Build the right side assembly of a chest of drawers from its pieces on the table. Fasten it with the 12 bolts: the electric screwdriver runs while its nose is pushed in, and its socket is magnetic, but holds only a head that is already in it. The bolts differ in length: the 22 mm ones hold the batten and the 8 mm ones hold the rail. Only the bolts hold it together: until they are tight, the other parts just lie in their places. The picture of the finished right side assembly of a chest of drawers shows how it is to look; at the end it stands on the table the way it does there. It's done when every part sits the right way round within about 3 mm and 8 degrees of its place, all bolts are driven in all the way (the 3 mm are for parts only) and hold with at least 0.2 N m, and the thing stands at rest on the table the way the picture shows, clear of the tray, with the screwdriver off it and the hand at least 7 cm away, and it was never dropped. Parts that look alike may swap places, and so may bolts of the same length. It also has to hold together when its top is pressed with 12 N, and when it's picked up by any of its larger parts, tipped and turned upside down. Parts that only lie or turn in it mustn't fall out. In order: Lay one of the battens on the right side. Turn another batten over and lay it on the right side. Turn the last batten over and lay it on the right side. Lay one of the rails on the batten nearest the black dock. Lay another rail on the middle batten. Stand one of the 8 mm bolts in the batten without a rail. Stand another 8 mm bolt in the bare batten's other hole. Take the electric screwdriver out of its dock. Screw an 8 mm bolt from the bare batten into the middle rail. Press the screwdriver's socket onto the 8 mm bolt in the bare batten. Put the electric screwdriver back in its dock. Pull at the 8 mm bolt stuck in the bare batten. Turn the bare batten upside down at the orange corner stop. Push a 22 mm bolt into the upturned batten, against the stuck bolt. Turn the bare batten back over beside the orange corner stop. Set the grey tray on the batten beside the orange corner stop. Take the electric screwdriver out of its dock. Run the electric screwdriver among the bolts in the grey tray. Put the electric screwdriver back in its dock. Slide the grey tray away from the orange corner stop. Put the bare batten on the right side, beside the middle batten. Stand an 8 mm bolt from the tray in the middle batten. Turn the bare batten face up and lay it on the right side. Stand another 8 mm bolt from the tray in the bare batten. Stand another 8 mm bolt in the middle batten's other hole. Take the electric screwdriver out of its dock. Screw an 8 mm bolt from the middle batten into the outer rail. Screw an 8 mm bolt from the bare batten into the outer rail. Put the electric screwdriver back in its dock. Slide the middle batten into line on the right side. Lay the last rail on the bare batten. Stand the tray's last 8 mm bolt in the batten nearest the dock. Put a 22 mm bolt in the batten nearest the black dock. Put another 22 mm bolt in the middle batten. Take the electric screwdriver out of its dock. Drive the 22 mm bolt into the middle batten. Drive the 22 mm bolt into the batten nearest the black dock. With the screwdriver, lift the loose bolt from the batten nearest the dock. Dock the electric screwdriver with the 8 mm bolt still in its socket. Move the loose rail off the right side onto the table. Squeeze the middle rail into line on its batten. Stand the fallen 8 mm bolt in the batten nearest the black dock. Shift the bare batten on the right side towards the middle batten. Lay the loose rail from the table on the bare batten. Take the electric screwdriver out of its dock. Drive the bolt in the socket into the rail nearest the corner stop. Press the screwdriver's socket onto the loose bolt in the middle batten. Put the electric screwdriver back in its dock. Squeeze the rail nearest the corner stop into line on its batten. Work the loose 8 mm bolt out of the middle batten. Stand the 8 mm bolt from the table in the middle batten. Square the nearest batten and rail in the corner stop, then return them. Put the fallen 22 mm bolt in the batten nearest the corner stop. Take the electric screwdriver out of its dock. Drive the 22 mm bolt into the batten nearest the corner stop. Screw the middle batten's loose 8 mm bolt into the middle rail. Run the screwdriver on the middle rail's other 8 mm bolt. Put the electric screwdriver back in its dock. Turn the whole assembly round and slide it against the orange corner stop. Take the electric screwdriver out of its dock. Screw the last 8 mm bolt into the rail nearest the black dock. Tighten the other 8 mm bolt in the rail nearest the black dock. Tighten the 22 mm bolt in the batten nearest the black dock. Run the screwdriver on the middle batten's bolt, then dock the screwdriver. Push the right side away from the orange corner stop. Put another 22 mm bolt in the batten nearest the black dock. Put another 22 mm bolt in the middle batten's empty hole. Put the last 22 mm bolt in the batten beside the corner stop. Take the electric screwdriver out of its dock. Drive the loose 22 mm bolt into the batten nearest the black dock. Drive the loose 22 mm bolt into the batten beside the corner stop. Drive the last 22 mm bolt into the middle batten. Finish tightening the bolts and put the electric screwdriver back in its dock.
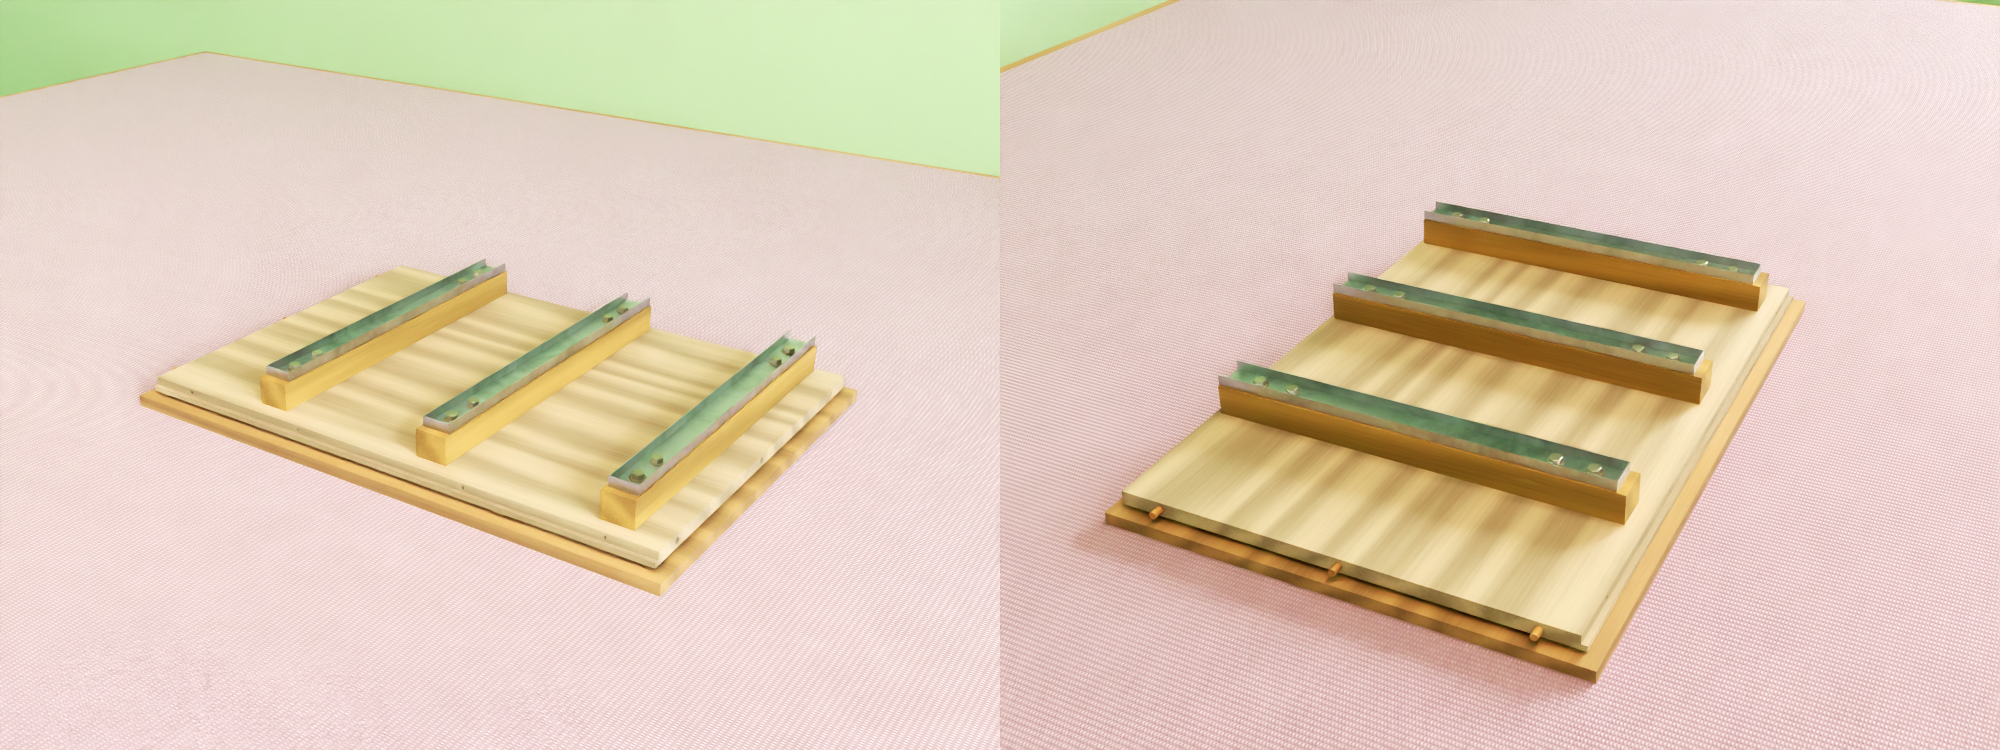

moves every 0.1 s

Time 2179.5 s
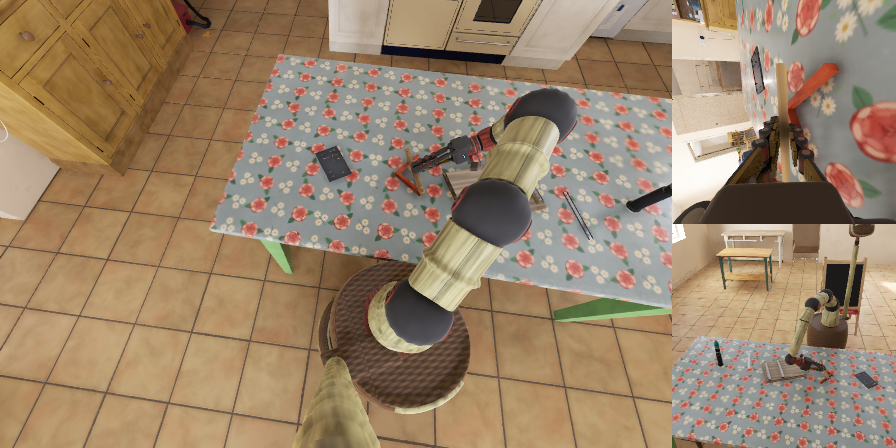C567 R576702395413548485547588507014e595594344

R499510499
R499507499
hold
hold
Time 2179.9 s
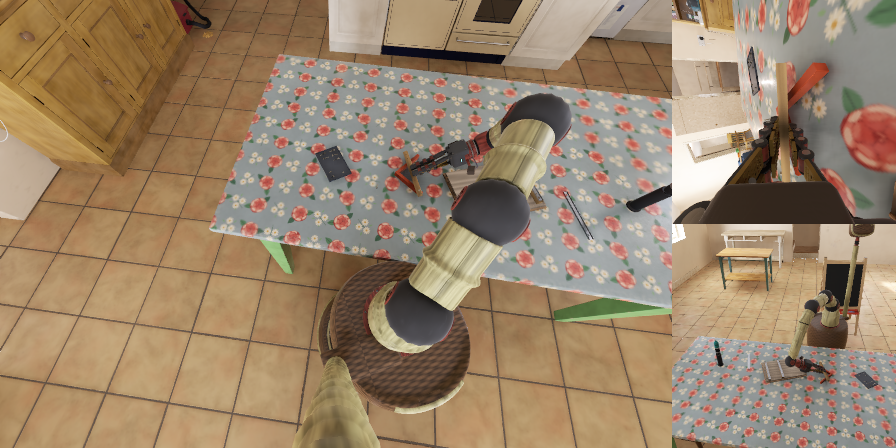C566 R576706396413548486547588507014e596597345

hold
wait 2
R500499499
hold
R500500499
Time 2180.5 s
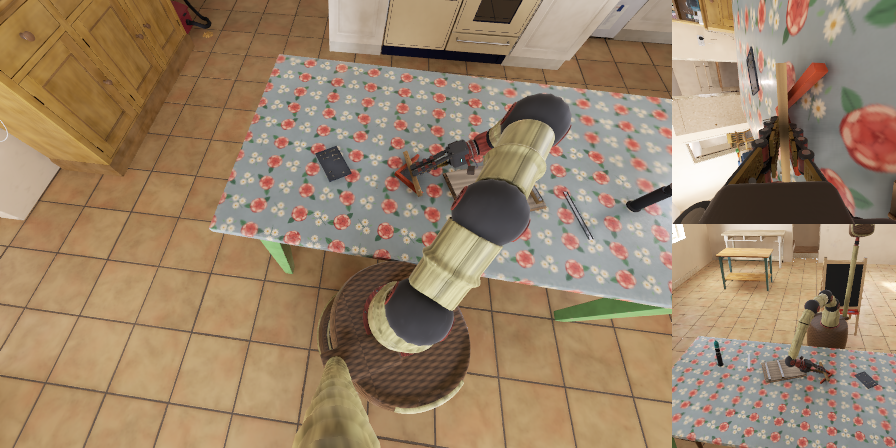C566 R576706396413548486547588507014e596597345

R499500499
R499500499
R499498499
hold
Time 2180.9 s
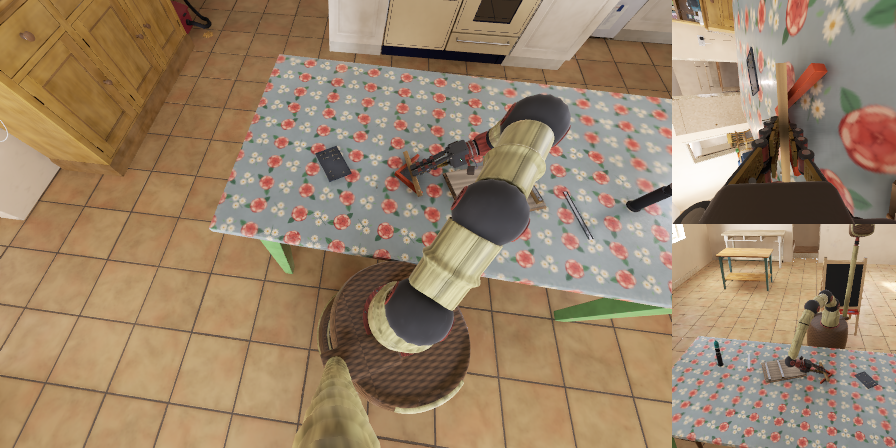C566 R576707396413548486547588507014e596597345

hold
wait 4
R499499498
hold
R499500498
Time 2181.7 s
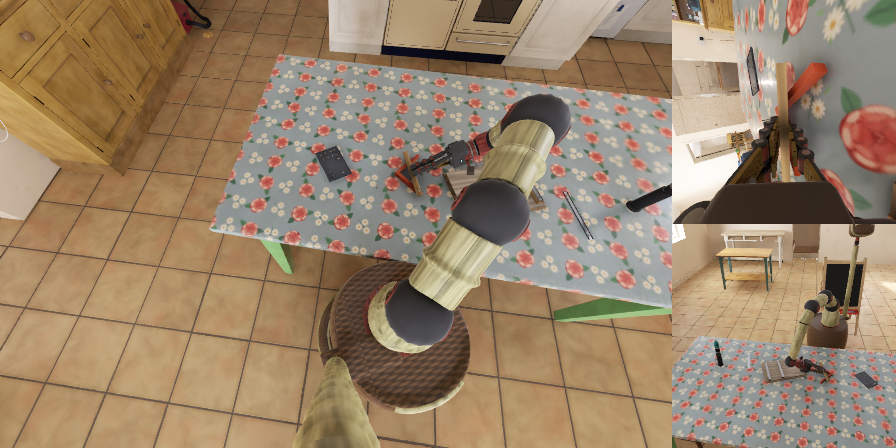C566 R576707396413548486547588508014e596597345

R499500499500500500515
hold
hold
hold
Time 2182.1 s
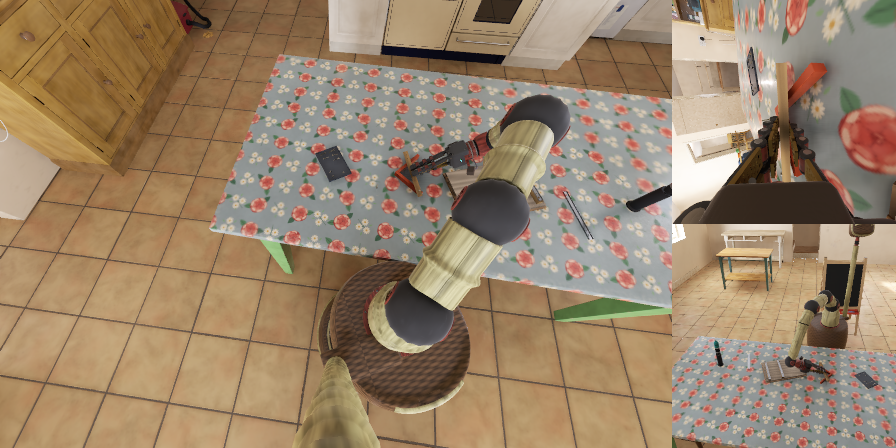C566 R576707396413547486547588507019e596598345

hold
hold
R500497498
hold
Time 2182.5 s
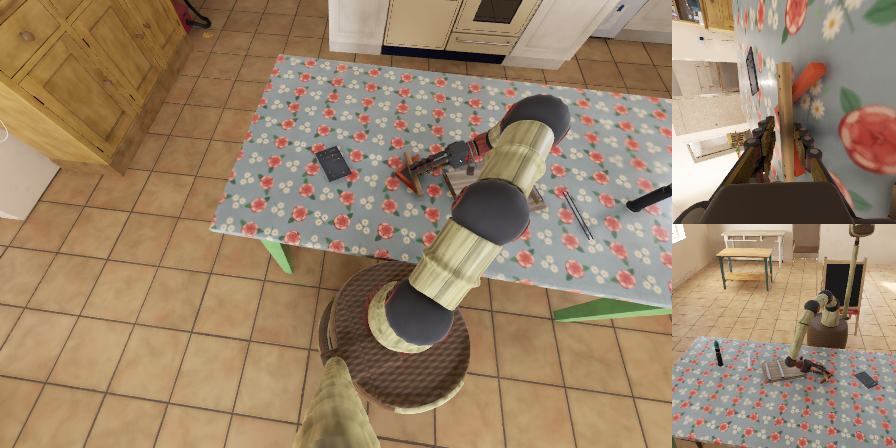C566 R576707396413548486547588507029e596597345

R501497499
R504496500
R506495500
R507493500500500499500
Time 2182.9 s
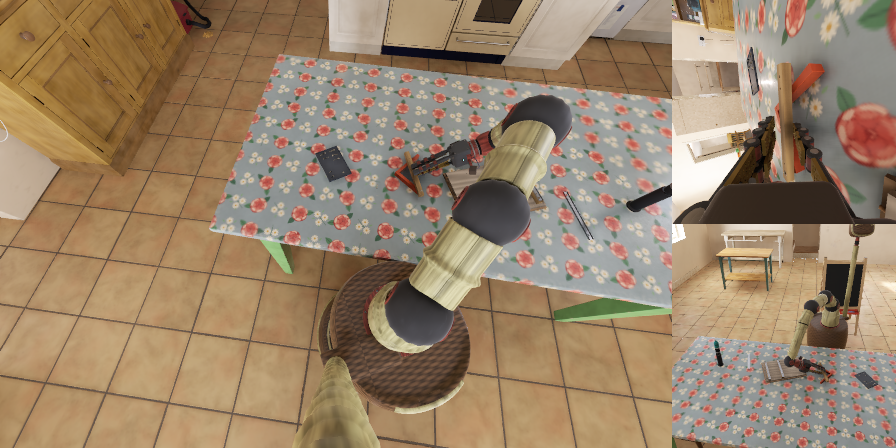C566 R578706396413548486547588507029e597597345

R508492500500500498516
R507490500501500495500
R505490500502500491500
R501489499503500485500
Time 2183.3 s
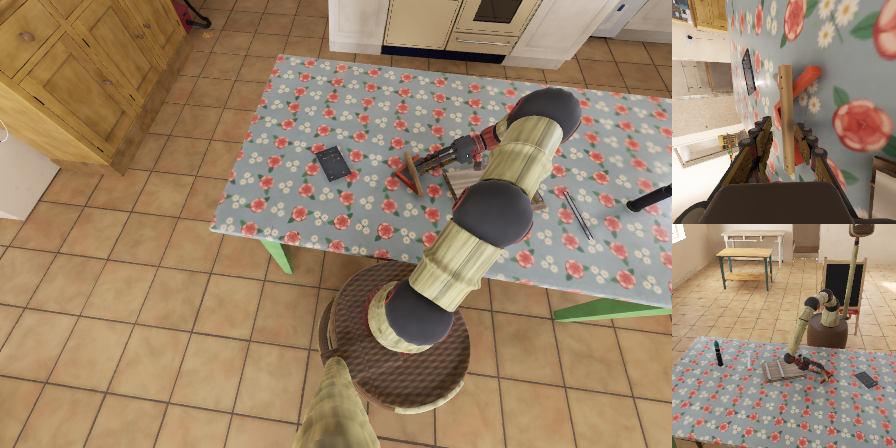C567 R580703396417554487553584508038e595592343

R497488498503500479500
R495487498504500475500
R494487498504499473500
R494489498504499472500
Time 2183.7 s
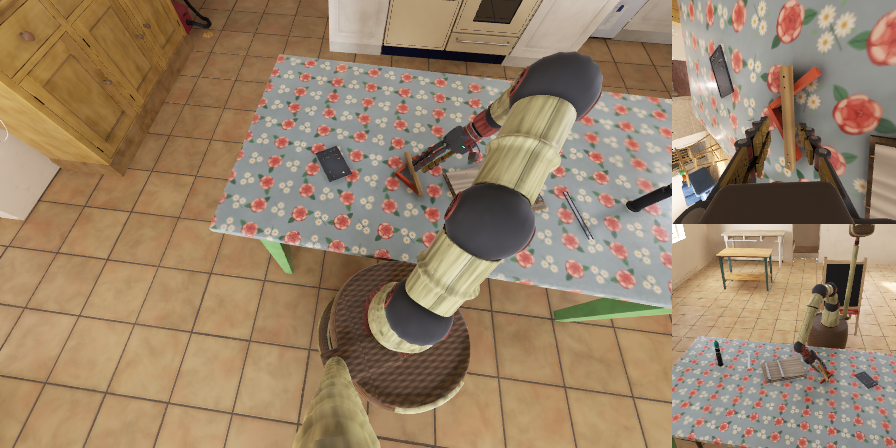C566 R579699396444582491581557513045e583572336

R493489498504500471500
R493489497504500472500
R493489497504500473500
R494490498504499476500
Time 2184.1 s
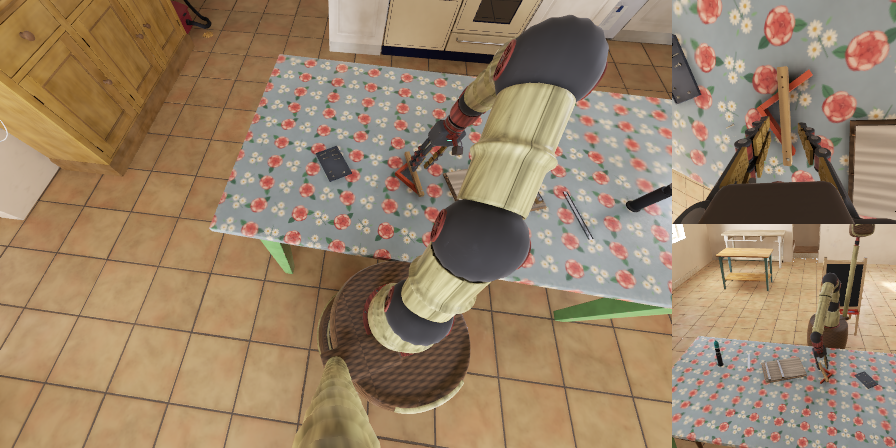C566 R577694396480598498597520515045e566556327

R495492499503499479500
R496494499502500485500
R497496499501500490500
R498497499501500495500
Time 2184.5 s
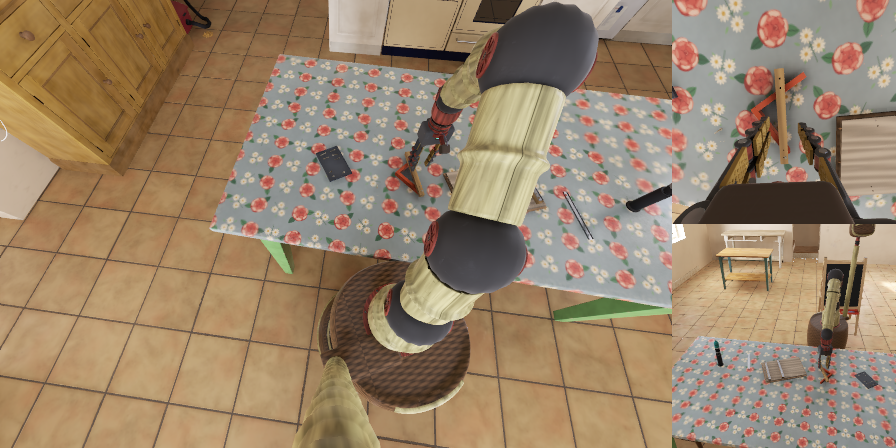C566 R576693396500600501599500516045e557550323

hold
hold
R500498498
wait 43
R499499499500500500490
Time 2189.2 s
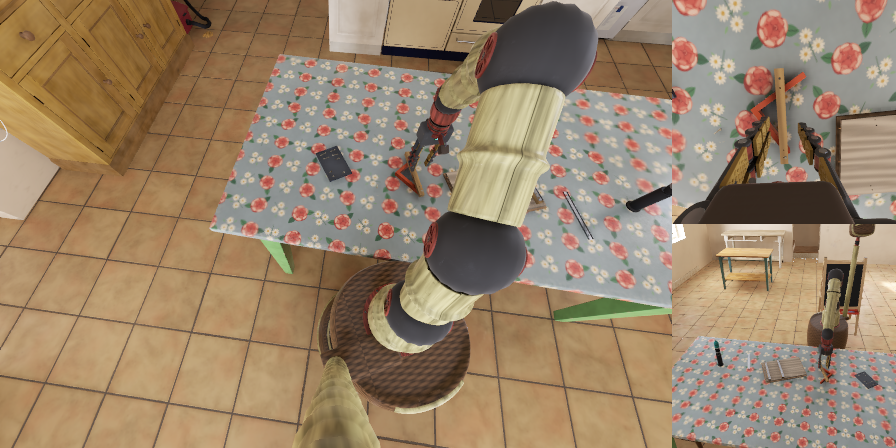C566 R576693396500600501599500516045e557550322

R499501499
R498505498
R498510498
R498513498500499500500
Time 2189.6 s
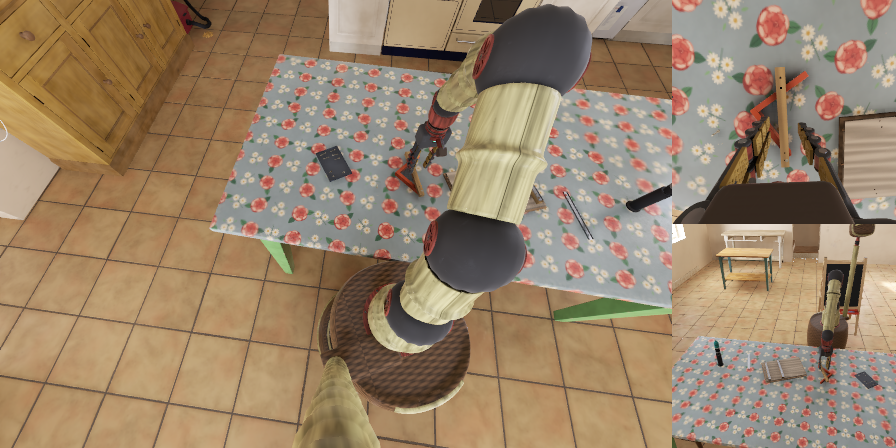C566 R575696396500600501599500516045e557551324

R498515498
R498515498
R499513498500500499486
R499510498
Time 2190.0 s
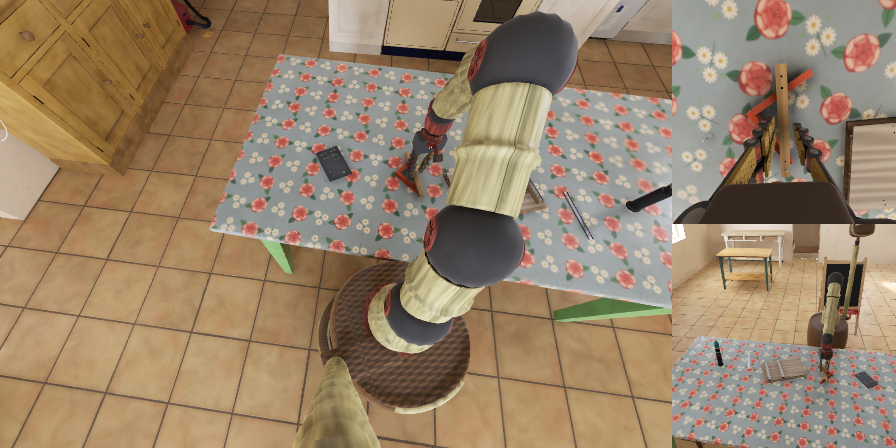C566 R575703395501600500599499517028e557555327

R499507499
R499505499
R499502499
R499501498
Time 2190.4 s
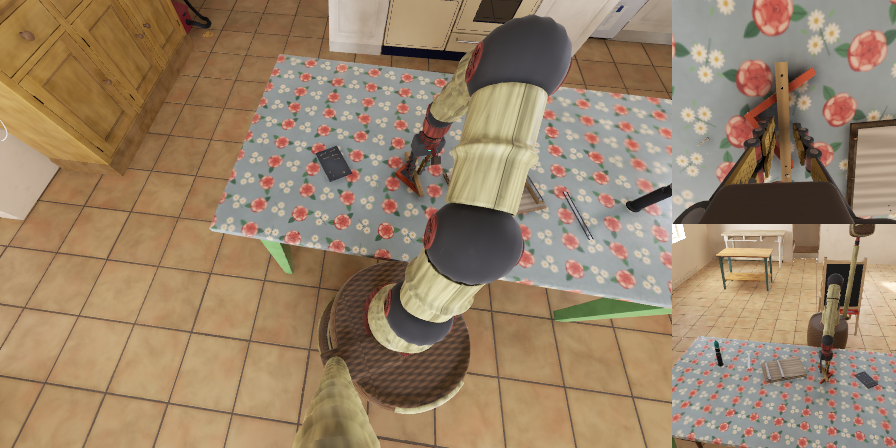C566 R574705395501600500599499517028e557556328

hold
hold
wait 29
R499498499501500500472
hold
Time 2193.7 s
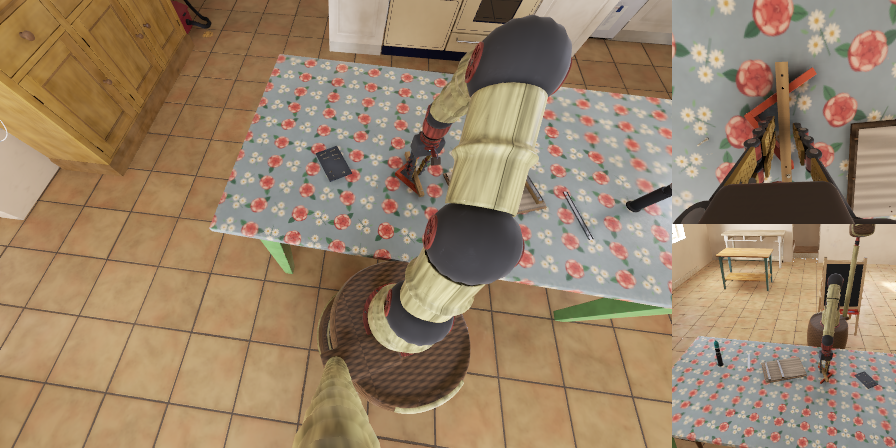C566 R574706395501600501599499517028e557556328

hold
hold
hold
hold
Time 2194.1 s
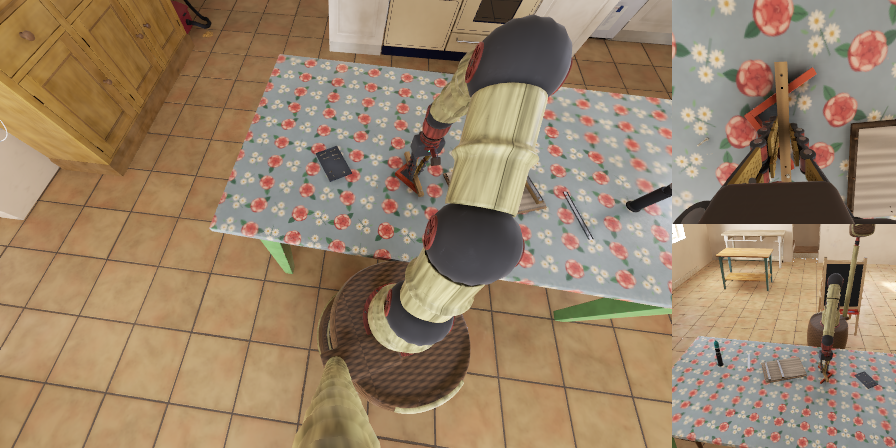C566 R574706395501600501599499517017e557556328

hold
hold
hold
hold
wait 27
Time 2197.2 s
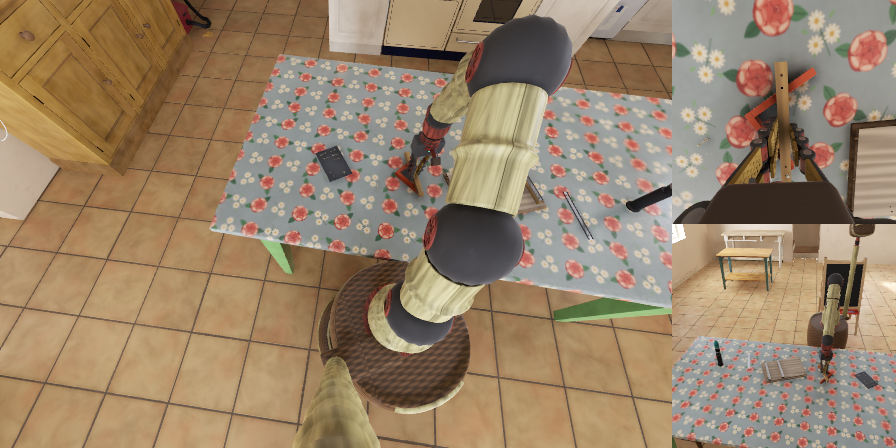C566 R574706395501600501599499517016e557556328

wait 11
R500496499
R500494499
R499488499
R499483499
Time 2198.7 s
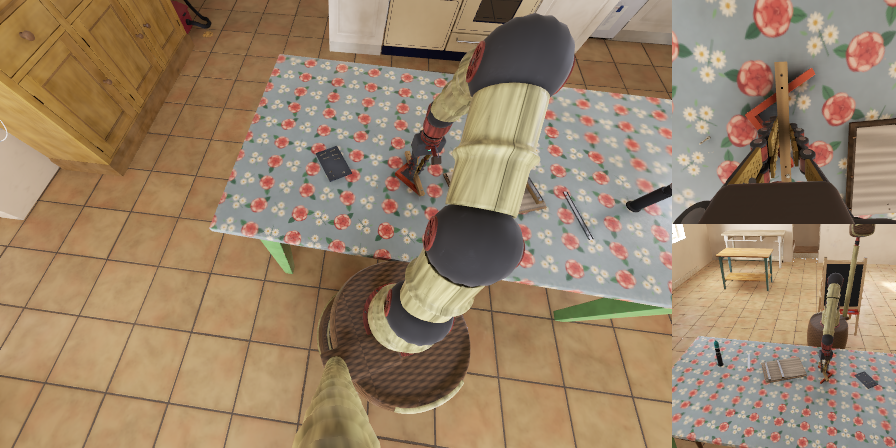C566 R574704395501600501599499517016e557555327

R503479499
R510479496499499500500
R520481493
R529486490
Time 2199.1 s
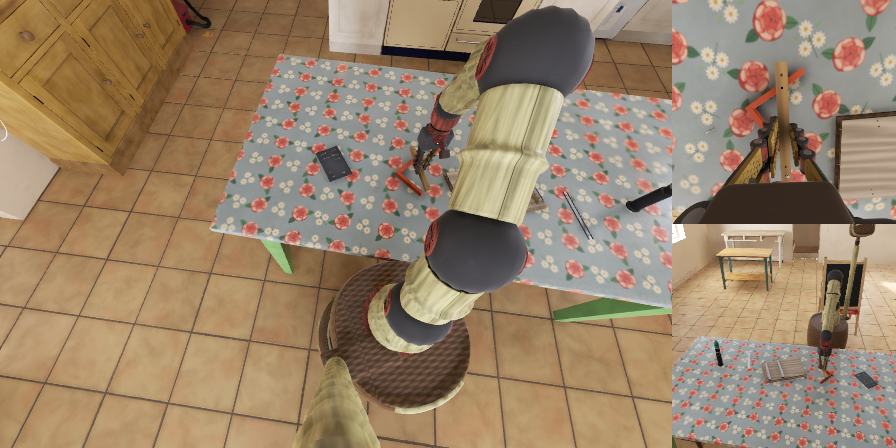C566 R577696395501600501598499518016e558551323

R538493487500499500500
R545497485
R548499484500499500500
R548499484500499499500
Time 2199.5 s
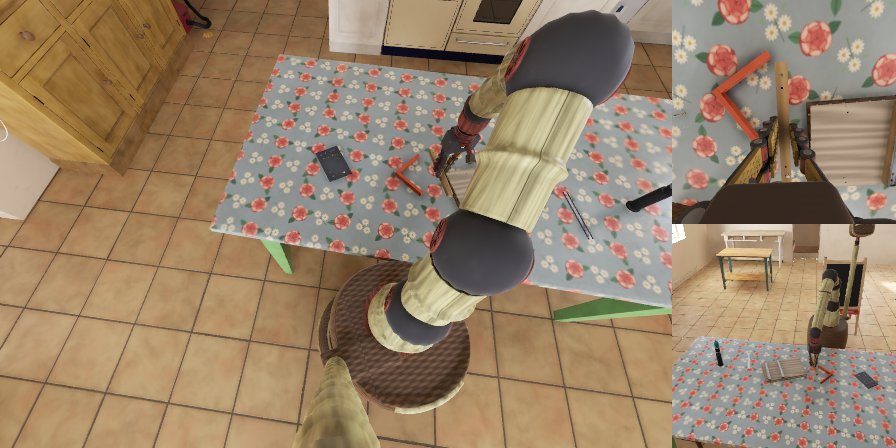C566 R597694389500600501598500519016e567551320

R548500483500498499500
R548500482
R547500482500499499500
R544501484
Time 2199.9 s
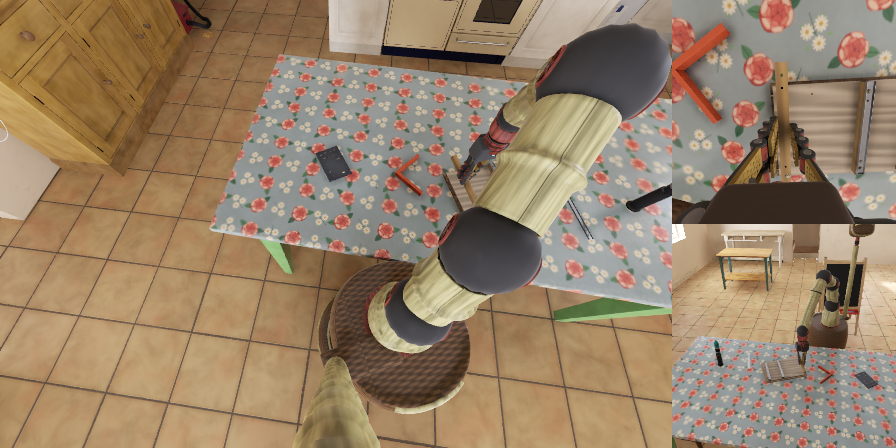C566 R615695383500600501598500521016e576553317

R536505487500499499500
R526509491
R515512494
R507513497
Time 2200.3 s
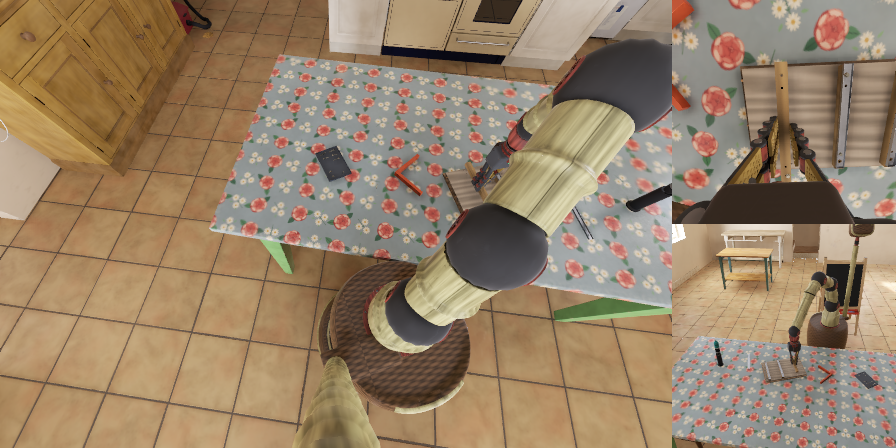C566 R629698378500600501598500522016e583557318

R502511499
R500508499
R500504499
R500501499
